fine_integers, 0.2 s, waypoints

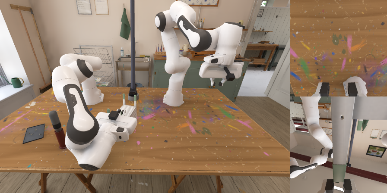R 531 -13 207, -94 27 22, -28 -96 -2, 14. L 430 491 330, 1 0 -100, 0 -100 0, 27. Camera 1107 108 591, -89 0 -45, -1 100 1
53134,-1276,20674,-18080,2323,22628,1378,42966,49085,33027,31390,-39,92,2726

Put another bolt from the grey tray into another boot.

53234,-1292,20876,-18172,2384,22581,1085,42957,49065,33030,31388,-40,94,2726
